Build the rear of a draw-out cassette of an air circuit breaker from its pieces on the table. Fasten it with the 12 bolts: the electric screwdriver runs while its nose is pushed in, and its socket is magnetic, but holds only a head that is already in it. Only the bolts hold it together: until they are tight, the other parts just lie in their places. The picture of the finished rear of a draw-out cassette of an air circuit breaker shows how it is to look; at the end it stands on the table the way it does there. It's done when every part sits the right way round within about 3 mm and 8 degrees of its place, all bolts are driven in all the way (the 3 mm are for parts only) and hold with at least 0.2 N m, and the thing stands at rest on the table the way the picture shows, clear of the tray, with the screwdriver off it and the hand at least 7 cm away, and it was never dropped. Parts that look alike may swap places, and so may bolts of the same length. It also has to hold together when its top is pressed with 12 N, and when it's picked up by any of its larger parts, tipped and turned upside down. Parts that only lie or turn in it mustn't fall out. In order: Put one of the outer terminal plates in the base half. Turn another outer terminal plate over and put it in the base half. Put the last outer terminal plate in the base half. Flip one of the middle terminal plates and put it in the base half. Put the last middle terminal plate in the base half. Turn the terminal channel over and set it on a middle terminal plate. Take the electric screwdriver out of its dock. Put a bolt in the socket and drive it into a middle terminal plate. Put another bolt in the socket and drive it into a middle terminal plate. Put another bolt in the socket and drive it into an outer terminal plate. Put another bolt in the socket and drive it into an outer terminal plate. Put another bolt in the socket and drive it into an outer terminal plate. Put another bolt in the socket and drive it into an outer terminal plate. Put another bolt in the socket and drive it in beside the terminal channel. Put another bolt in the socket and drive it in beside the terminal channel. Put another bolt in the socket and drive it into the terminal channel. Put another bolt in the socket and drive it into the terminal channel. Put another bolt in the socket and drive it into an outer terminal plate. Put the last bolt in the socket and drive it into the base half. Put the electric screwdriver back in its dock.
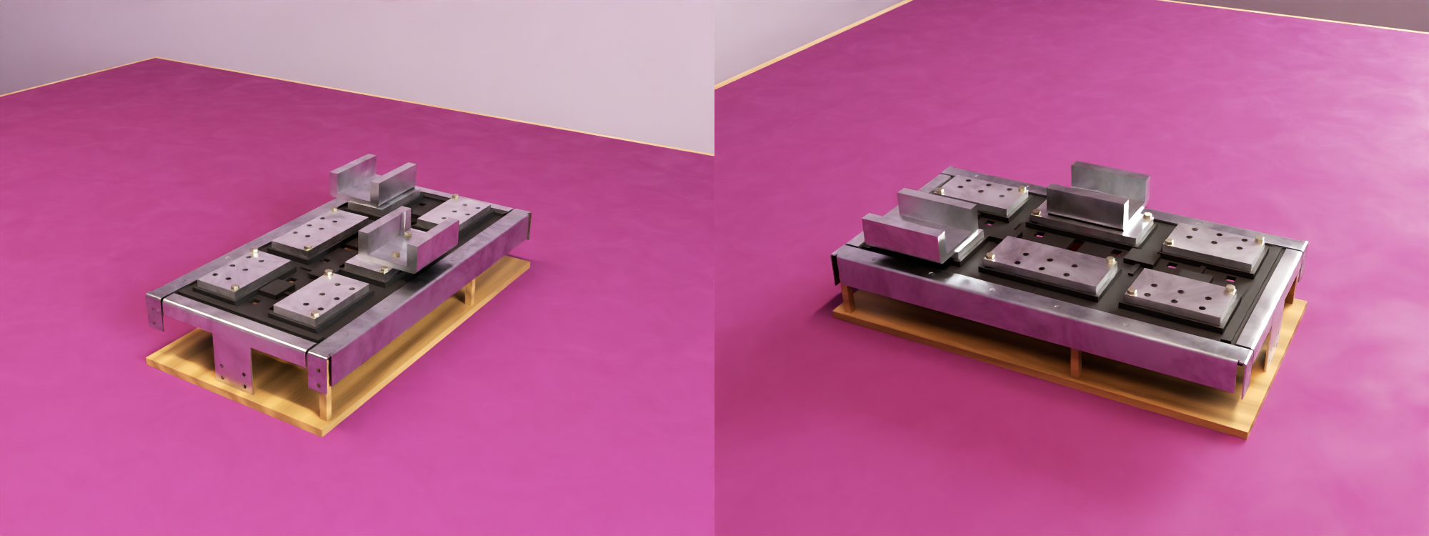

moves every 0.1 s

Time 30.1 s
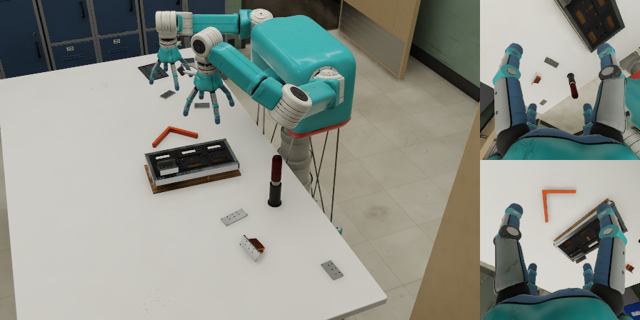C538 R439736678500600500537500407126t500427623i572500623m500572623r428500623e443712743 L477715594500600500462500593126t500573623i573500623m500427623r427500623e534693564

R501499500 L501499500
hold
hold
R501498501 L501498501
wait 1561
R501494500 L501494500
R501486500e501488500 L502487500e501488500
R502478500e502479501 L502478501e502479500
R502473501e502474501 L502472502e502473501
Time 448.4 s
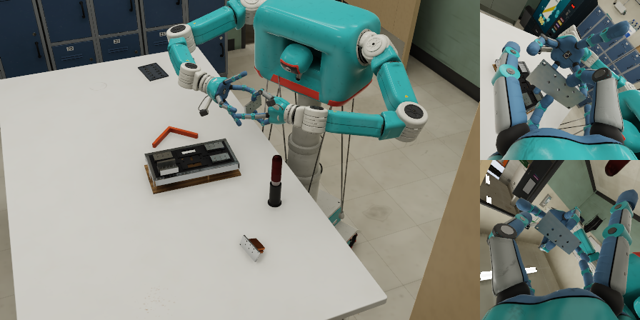C538 R508717606585511448552500586105t500441623i592500612m500559624r405500610e446713708 L514718603415511551491401505031t500521611i576500622m500477610r425500622e625720585

R518499490500496500500 L518497492500495500500 B486547599
R514499493500497500500 L514498494 B486548601
R510499495 L511499496500499500500 B485550601
R505498498 L506498498 B486552597
R500498501500501500500 L500498501500501500500 B488555589
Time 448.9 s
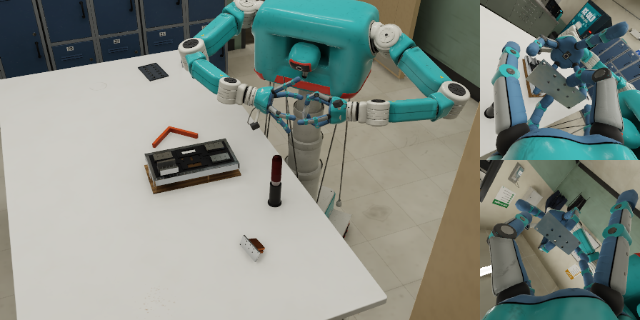C538 R546717599596511476524500597105t500441623i592500612m500559624r405500610e460713678 L552717598403511524490401503031t500521611i576500622m500477610r425500622e666719615

R495499502500502500500 L494499501500502500500 B490556582
R490499502500503500500 L490499501500503500500 B492558572
R487499504500504500500 L487498502500504500500 B494560560
R482499504500505500500 L482498502500505500500 B497562541
R474499505500507500500 L474499502500507500500
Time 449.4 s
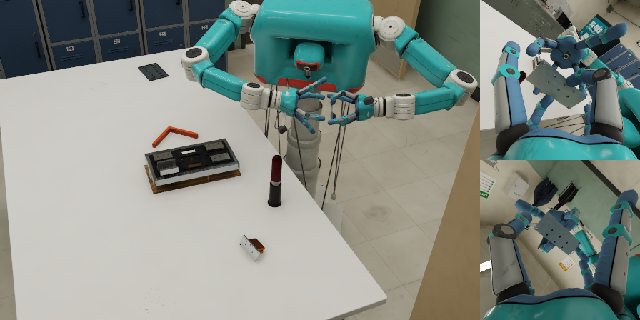C538 R563717599599511489511500599105t500441623i592500612m500559624r405500610e463713661 L570717598401510511490401501031t500521611i576500622m500477610r425500622e679720636

R463498504500510500500 L463499501500509500500
R457499505500510499500 L456497502500510500500
R469497508499507499500 L468496505500508500500e470498484
R493497506499502500500 L492497504499502500500
R519497498500496501500 L520499497500495500500
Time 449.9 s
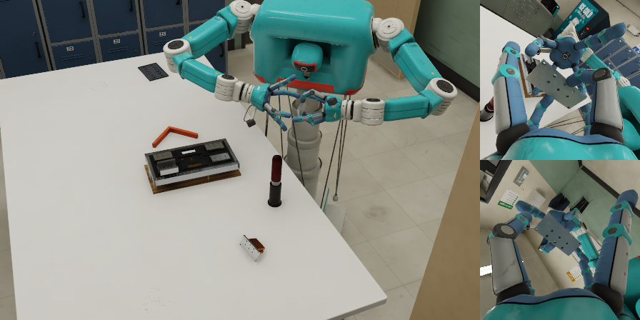C538 R543717602595510472528500596105t500441623i592500612m500559624r405500610e448713677 L550717600405511528490401503031t500521611i576500622m500477610r425500622e659721622

R525498494500494501500 L527500496500494500500
R509499498500497500500 L509499499
R486499502500503499500 L486497502500503500500
R477498505500505499500 L477497504500505500500
R509498502500497500500 L508498502500497500500 B500499512
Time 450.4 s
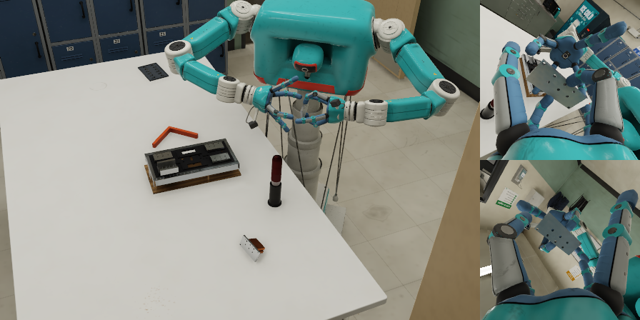C538 R541717601595510472529500596105t500441623i592500612m500559624r405500610e449713675 L548717600405510528490401503031t500521611i576500622m500477610r425500622e661721623

R531498497500492501500 L530499498500492500500
R532499495500494501500 L531500494500494500500
R505499497 L506500499
R485496506499502499500 L486495506499502500500
R486497505499503500500 L486497504499503500500
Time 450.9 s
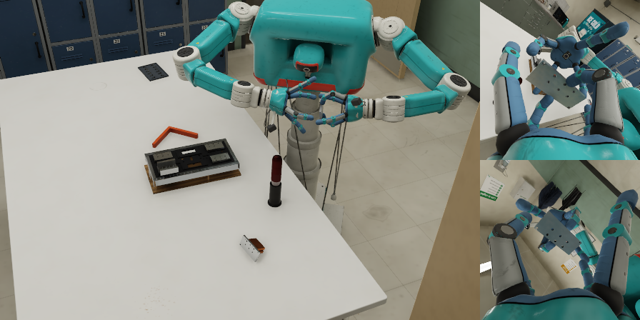C538 R554717599598510482518501598105t500441623i592500612m500559624r405500610e457713664 L561717598402511517490401502031t500521611i576500622m500477610r425500622e673721631

R494500500500503501500 L494500498500502500500
R496500500 L496499500
L497497503500501500500
hold
R500498501
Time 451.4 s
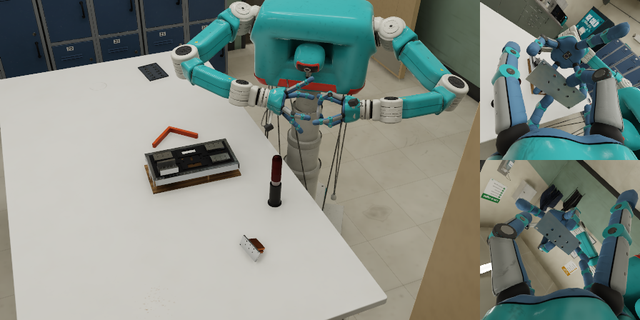C538 R553717599597511481519501598105t500441623i592500612m500559624r405500610e455713666 L559718598402511519489401502031t500521611i576500622m500477610r425500622e670721630

hold
hold
hold
hold
hold
R500499501
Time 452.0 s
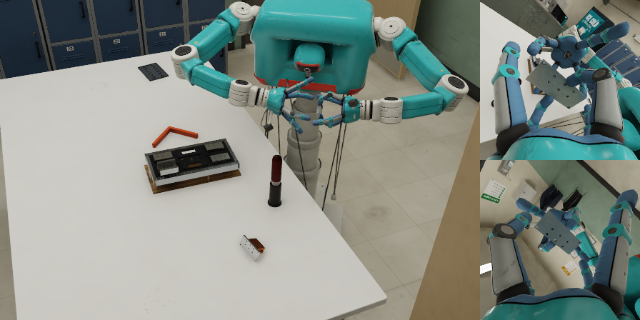C538 R552717599597511481519501598105t500441623i592500612m500559624r405500610e454713666 L559718598402511519489401502031t500521611i576500622m500477610r425500622e670721630

L500498501
hold
hold
hold
hold
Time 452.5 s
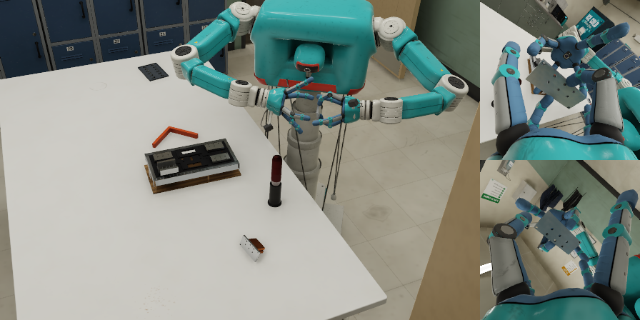C538 R552717599597511481519501598105t500441623i592500612m500559624r405500610e454713666 L559718598402511519489401502031t500521611i576500622m500477610r425500622e670721630

hold
hold
hold
hold
hold
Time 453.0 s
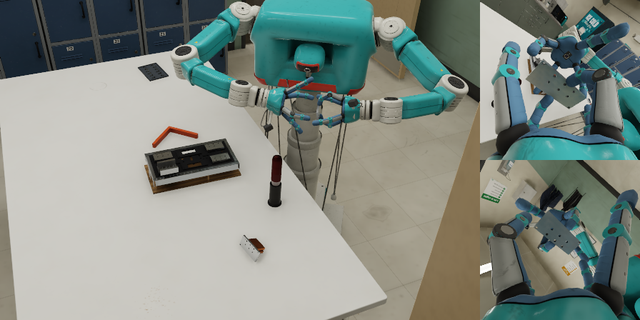C538 R552717599597511481520501598105t500441623i592500612m500559624r405500610e454713666 L559718598402511519489401502031t500521611i576500622m500477610r425500622e670721629

hold
hold
hold
hold
hold
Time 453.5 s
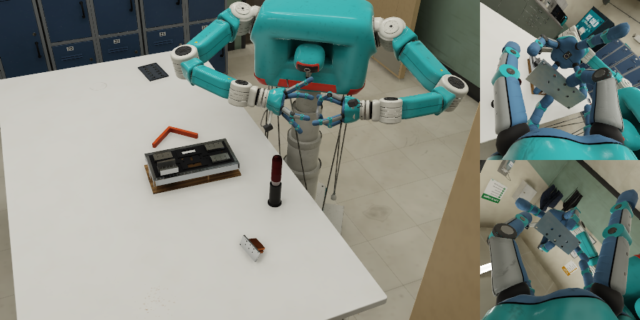C538 R552717599597511480520501598105t500441623i592500612m500559624r405500610e454713666 L559718598402511519489401502031t500521611i576500622m500477610r425500622e670721629

R501498501
hold
hold
hold
hold
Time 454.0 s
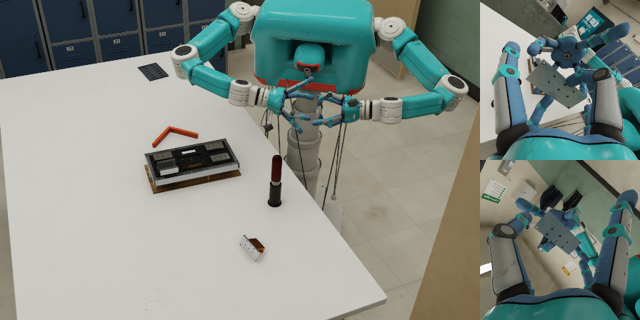C538 R552717599597511480520501598105t500441623i592500612m500559624r405500610e454713666 L559718598402511519489401502031t500521611i576500622m500477610r425500622e670721629

hold
hold
hold
hold
hold
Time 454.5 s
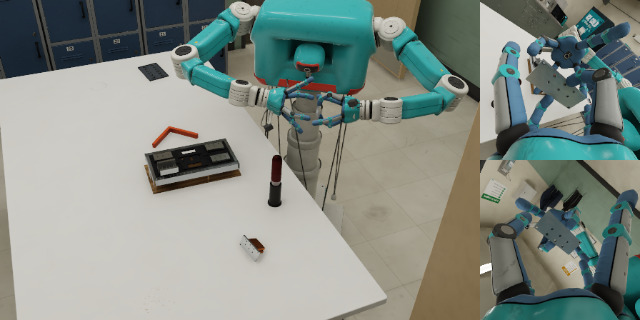C538 R552717599597511480520501598105t500441623i592500612m500559624r405500610e454713666 L559718598402511519489401502031t500521611i576500622m500477610r425500622e670721629

hold
hold
hold
hold
hold
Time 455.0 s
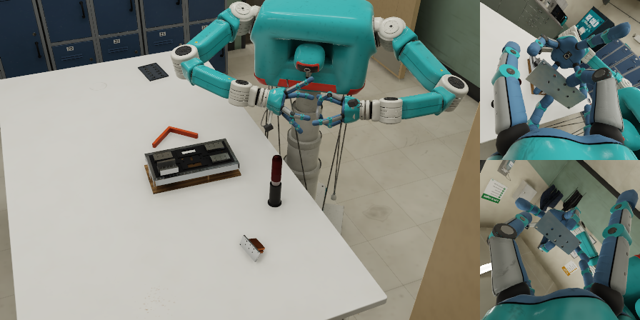C538 R552717599597511480520501598105t500441623i592500612m500559624r405500610e454713666 L559718598402511519489401502031t500521611i576500622m500477610r425500622e670721629

hold
hold
hold
hold
hold
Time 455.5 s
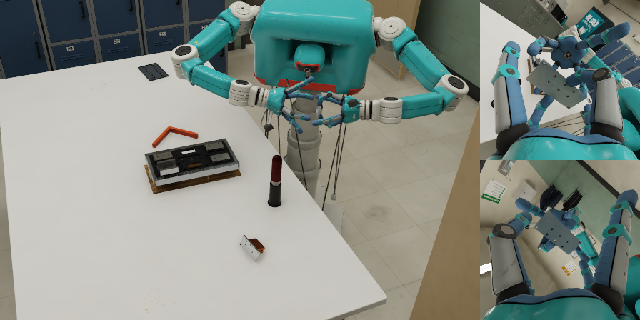C538 R552717599597511480520501598105t500441623i592500612m500559624r405500610e454713666 L559718598402511519489401502031t500521611i576500622m500477610r425500622e670721629

hold
hold
hold
hold
hold
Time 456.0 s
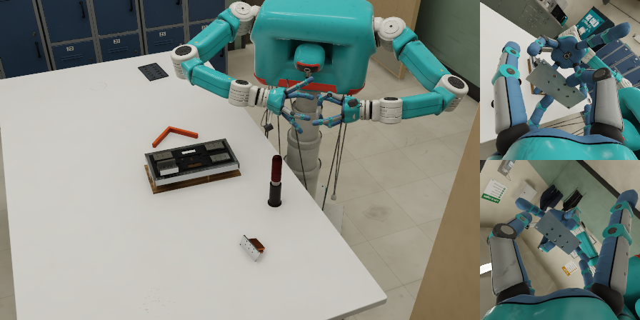C538 R552717599597511480520501598105t500441623i592500612m500559624r405500610e454713666 L559718598402511519489401502031t500521611i576500622m500477610r425500622e670721629

hold
L501498501
hold
hold
hold
